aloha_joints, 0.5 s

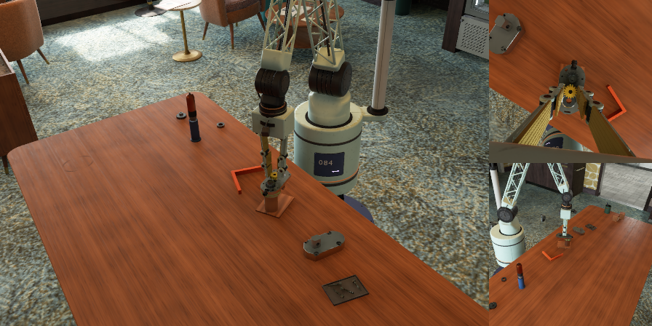R joints 27 18 136 0 25 0, 472 -221 150, 1 -1 -100, -45 -90 0, 32. Torso joints 21. Base. Camera 1876 -179 1161, -82 -8 -57, -6 100 -6
[0.463, 0.319, 2.372, -0.004, 0.444, 0.005, 0.18, 0.021, 0.000, 0.000, 0.000]

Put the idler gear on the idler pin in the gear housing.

[0.465, 0.324, 2.374, -0.004, 0.437, 0.003, 0.00, 0.021, 0.000, 0.000, 0.000]
